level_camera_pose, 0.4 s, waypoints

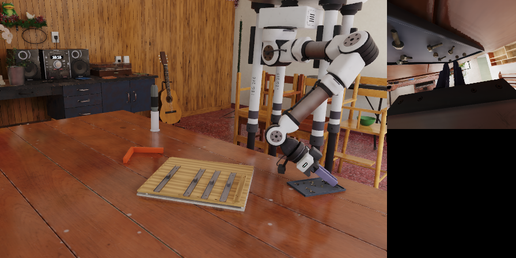R 439 414 917, 78 57 -26, 31 0 95, 11. Base. Camera 439, 0 27 96, 100 -2 0
R610603479578557474531500595011 B500500500

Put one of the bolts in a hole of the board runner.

R610605479578557474531500595011
